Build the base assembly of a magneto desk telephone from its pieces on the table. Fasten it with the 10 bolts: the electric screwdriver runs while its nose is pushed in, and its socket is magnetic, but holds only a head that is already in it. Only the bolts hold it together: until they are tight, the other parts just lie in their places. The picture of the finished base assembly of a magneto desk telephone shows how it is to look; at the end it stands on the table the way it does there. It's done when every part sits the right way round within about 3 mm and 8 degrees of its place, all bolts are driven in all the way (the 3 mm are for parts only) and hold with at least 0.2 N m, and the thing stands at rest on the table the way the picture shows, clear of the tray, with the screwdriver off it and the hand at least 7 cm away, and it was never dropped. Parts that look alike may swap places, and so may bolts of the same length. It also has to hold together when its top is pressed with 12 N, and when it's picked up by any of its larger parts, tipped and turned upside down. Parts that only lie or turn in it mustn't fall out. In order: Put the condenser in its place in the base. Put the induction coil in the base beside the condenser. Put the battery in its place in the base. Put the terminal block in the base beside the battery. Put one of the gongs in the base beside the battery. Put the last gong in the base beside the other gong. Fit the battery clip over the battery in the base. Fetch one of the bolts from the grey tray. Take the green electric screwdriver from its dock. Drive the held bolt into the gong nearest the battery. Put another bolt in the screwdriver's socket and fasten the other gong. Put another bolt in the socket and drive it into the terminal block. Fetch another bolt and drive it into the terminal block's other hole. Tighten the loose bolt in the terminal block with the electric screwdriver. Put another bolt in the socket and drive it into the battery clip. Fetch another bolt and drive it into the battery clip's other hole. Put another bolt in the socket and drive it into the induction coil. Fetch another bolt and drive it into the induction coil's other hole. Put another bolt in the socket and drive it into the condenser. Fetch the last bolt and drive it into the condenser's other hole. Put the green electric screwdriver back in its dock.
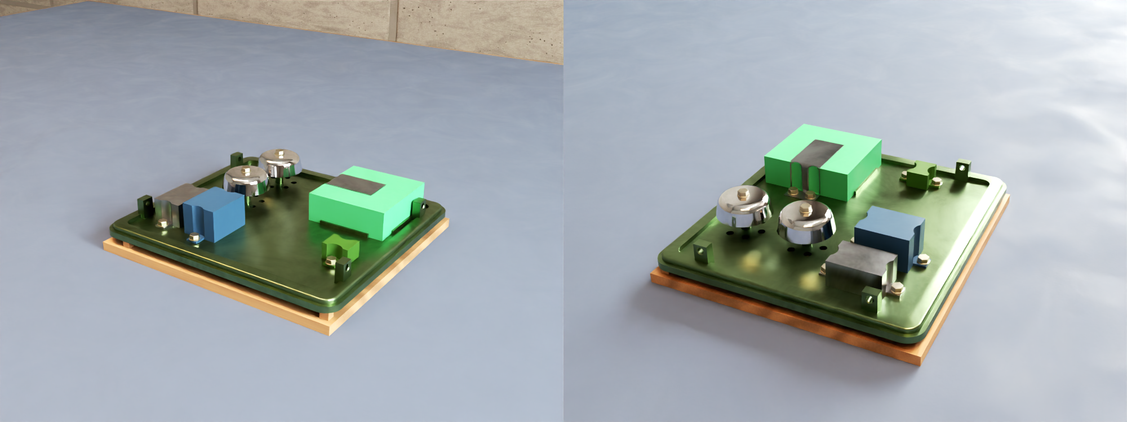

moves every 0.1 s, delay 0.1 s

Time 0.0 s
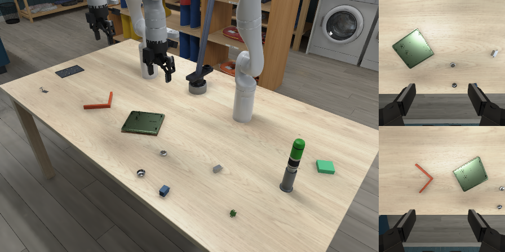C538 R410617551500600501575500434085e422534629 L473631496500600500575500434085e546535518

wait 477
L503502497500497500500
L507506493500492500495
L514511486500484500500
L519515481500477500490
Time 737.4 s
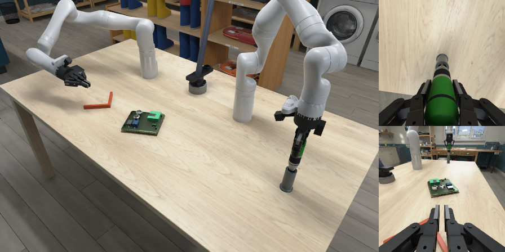C538 R377673559587523457456500410008e337614655 L589662428499600500552501586039e573542493

hold
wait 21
L500499500
L500501500
L500504501
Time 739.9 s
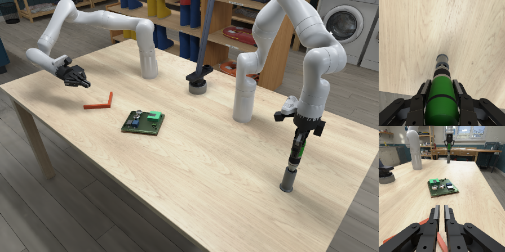C538 R377673559587523457456500410008e337614655 L589662428499600500552501586039e573542493

L500505501
L500504500
L500503500
L500502500
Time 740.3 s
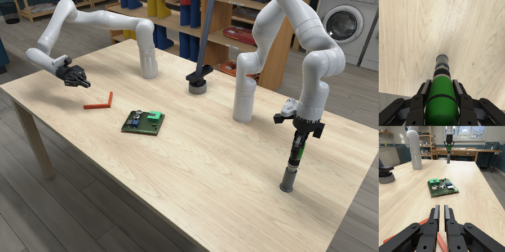C538 R377673559587523457456500410008e337614655 L589665428499600500552501586039e573542492

L500502500
hold
hold
L500500500
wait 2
Le508501501
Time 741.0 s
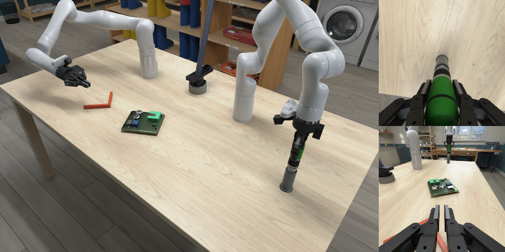C538 R377673559587523457456500410008e337614655 L589665428499600500552501586039e574542492

hold
hold
hold
hold
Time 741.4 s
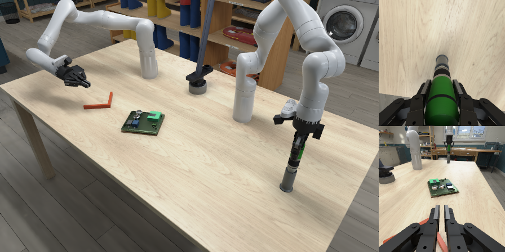C538 R377673559587523457456500410008e337614655 L589665428499600500552501586039e576542492

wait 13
L500501500500500500526
hold
hold
L500501500
L500500500
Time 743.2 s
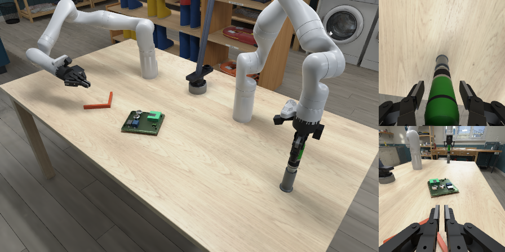C538 R377673559587523457456500410008e337614655 L589666428499600500552501586068e576543492

L500495500
L500487500
L500476499
L500468500
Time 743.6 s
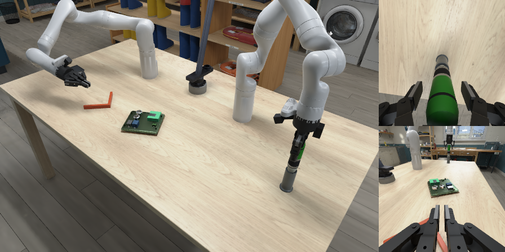C538 R377673559587523457456500410008e337614655 L589663428499600500552501586067e575542493

L500463500
L500462500
L500468500
L501473500
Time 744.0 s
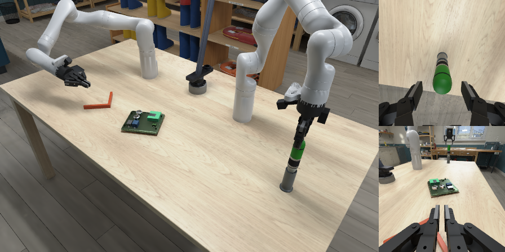C538 R377673559587523457456500410008e337614655 L589649428499600499552501586066e574539499

L501482501
L501487500
L500495500
hold
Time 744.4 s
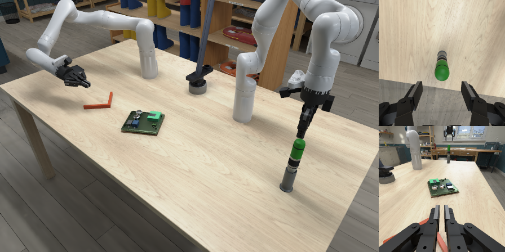C538 R377673559587523457456500410008e337614655 L590640428499600500552501586066e574538502

hold
hold
L500500500
hold
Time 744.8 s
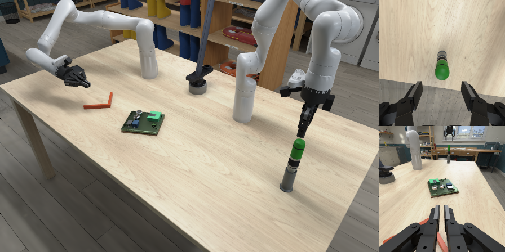C538 R377673559587523457456500410008e337614655 L590639428499600500552501586066e574538502

hold
hold
hold
hold
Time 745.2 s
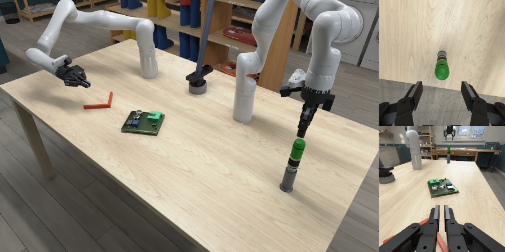C538 R377673559587523457456500410008e337614655 L590639428499600500552501586066e574538502

done
